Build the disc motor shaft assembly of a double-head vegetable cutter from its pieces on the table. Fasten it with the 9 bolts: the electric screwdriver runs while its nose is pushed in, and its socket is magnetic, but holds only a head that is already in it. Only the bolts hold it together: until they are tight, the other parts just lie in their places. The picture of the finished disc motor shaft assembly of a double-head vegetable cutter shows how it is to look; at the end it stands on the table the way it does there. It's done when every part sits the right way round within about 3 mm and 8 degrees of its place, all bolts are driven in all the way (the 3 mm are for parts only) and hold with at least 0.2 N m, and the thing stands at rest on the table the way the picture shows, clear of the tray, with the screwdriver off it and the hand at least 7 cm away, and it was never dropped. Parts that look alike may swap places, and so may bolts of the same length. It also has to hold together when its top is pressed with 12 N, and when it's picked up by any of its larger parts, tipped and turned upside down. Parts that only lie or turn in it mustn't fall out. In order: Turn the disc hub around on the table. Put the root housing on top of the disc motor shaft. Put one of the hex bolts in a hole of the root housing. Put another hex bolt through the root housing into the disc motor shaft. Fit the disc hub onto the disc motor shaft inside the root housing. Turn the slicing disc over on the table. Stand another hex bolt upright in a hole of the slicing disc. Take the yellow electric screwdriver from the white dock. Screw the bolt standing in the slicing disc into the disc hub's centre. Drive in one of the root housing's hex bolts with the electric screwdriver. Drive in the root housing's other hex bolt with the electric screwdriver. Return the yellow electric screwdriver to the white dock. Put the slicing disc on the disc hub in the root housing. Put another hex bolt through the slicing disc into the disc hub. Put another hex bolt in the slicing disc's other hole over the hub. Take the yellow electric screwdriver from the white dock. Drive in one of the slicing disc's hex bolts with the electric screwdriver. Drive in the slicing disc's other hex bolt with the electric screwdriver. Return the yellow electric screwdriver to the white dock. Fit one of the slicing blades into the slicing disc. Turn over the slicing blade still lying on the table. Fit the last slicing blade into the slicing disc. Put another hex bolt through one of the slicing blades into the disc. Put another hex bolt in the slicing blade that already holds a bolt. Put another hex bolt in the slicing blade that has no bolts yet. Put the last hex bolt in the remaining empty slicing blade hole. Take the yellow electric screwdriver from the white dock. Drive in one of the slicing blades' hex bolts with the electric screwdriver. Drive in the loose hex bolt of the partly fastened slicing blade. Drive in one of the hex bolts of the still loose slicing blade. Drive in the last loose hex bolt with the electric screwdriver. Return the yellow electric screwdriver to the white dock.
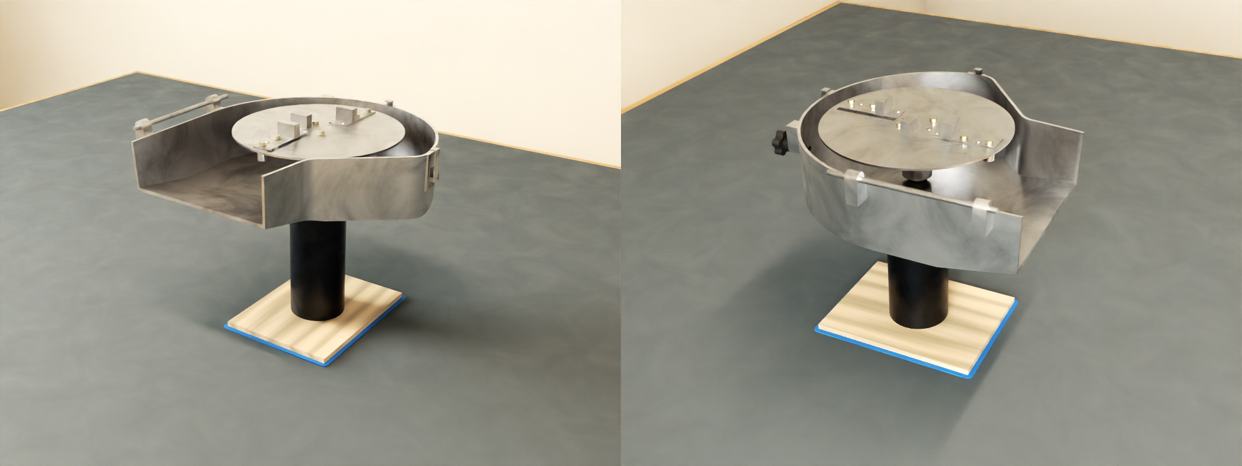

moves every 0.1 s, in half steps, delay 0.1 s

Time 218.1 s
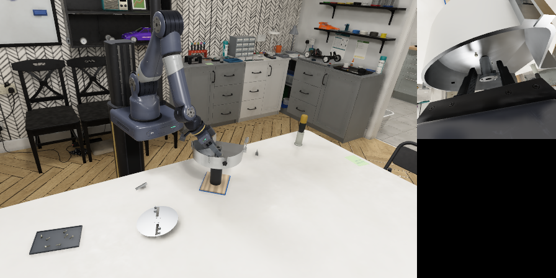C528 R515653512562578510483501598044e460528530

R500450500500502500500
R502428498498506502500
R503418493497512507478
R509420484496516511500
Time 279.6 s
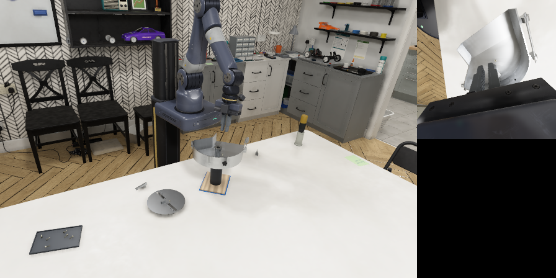C528 R521635529492598484589500454010e494513582

R550498540502488500540
R564500549502486500540
R576498557504482501536
R583498561504478501500
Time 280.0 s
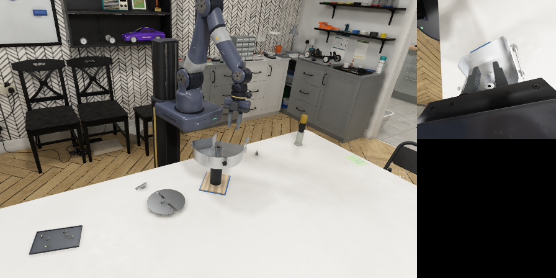C528 R533634539493598484593501462034e498513585

R583498561504476499500
R582498562504474499500
R583498561506472499500
R585498561506472499500
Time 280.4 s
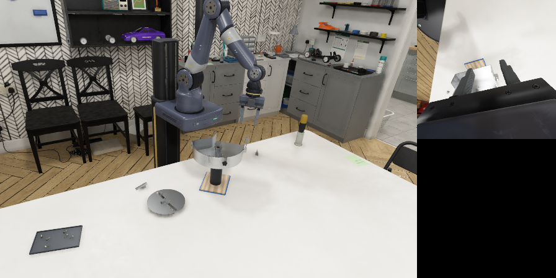C528 R552634552495599486598503481056e505514589

R583498559506470499500
R581498560506468501500
R581498560506468501500
R579500560506468499500
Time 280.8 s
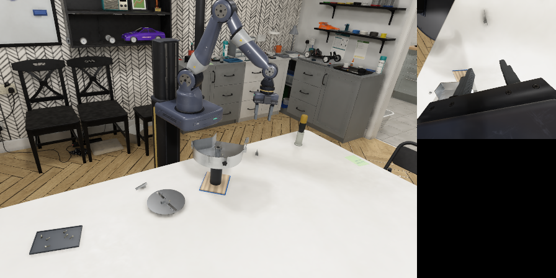C528 R570634566497599489600504504056e514517593

R582500562506466499500
R584500563506466499500
R582500564506468499500
R580500562506468499500
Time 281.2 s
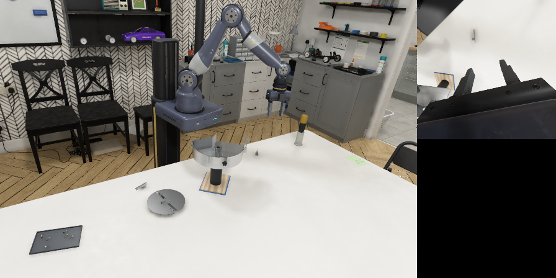C528 R589634579499600492596503529056e524522597

R579500560504468499500
R579502560504470501500
R579502560506470501500
R581502558506470499500
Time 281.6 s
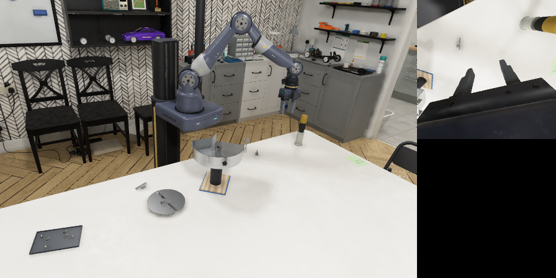C528 R607635593500600495586503551056e535529601

R581502558504472499500
R577506561504476499500
R578514562504478499500
R575520559504480499500
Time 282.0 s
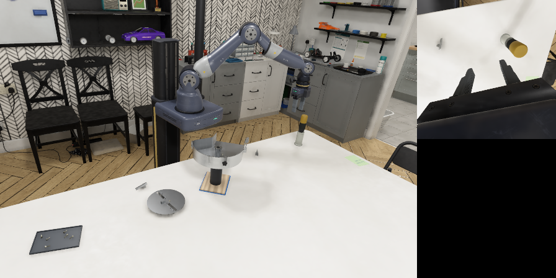C528 R625636606500600498574501567056e547540607

R569526552504482499500
R557532543502486500500
R534536525502492498500
R515534511502496498500
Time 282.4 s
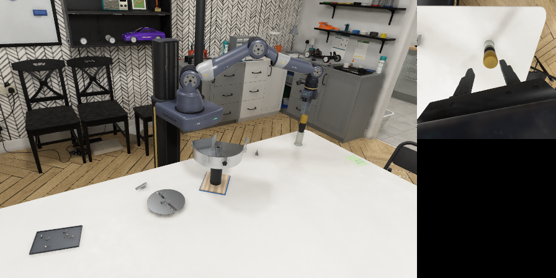C528 R639643617500600500565500576056e558557612

R503518503
hold
hold
R498498498
hold
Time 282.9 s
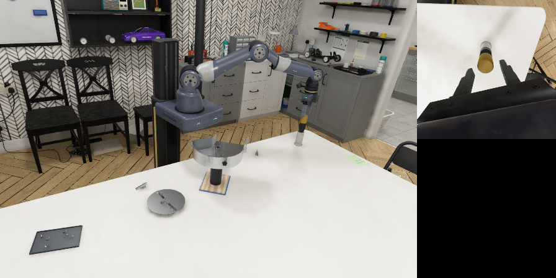C528 R641646618500600501565499576056e560562612

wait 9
R496502501
R492508502500498500500
R492520502
R496530499
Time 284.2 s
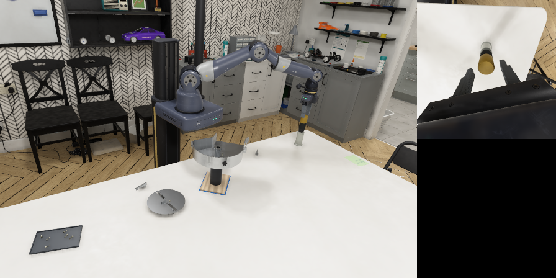C528 R640648618500600500564499577056e560562612

R498538498
R498536498
R498532498
R498532498
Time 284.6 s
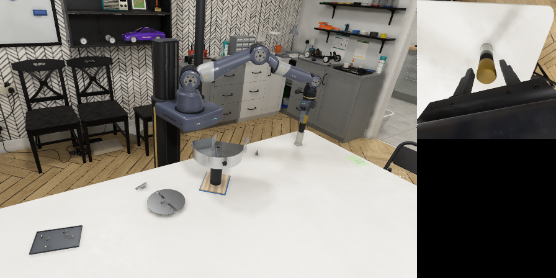C528 R640656618500600500564499577056e561565613

R498526500
R498520500
R496514501
R498508498
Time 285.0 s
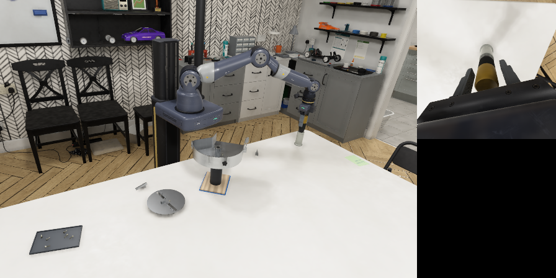C528 R640662618500600500564500577056e563568613

hold
hold
R498498500500500500460
R496498501500500500460
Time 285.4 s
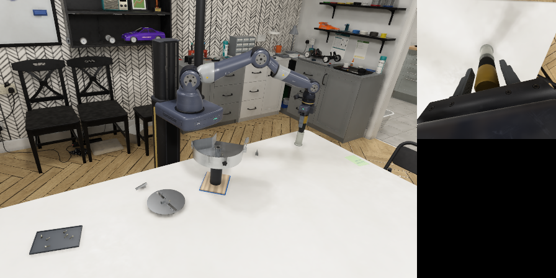C528 R640663618500600500564499577055e563569613

R496498501500500500460
R498496500500500500460
R498498498500500500464
hold
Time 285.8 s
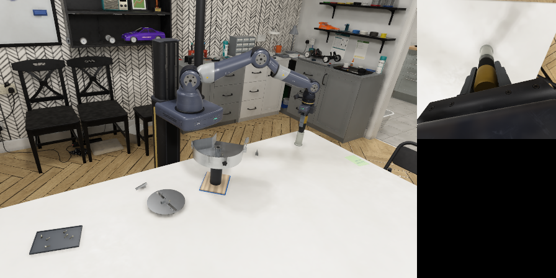C528 R640663618500600501564499577036e563569613

hold
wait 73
R498488498
R497468497
R497440497
